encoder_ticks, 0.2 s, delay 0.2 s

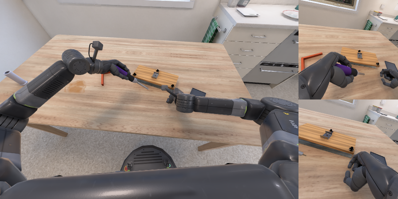R joints 61 49 -86 127 18 -84 122, 438 -148 34, 20 31 -93, 84 -54 0, 1, tips 18 35 106, 18 59 108, 7 43 74, -10 40 66, -21 39 60. L joints 62 49 -54 110 73 -56 66, 502 89 182, -16 -69 -71, -99 7 15, 23, tips 15 -27 124, 23 -65 125, 6 -65 125, -10 -43 56, -22 -42 51. Torso joints 247. Base. Head -3 53. Camera 105 -4 562, 54 -4 -84, -6 -100 1
2744,2602,1073,3497,2248,1088,3439,1,18,35,106,18,59,108,7,43,74,-10,40,66,-21,39,60,2754,2603,1429,3295,2878,1406,2799,23,15,-27,124,23,-65,125,6,-65,125,-10,-43,56,-22,-42,51,247,0,0,2048,2010,2649

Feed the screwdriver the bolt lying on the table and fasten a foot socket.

2712,2610,1121,3502,2284,870,3628,1,18,35,106,18,60,108,7,43,74,-10,40,66,-21,39,60,3003,2415,1329,3129,2775,1135,2740,9,18,-48,117,22,-55,122,6,-56,121,-10,-42,56,-22,-42,51,246,0,0,2048,2009,2649
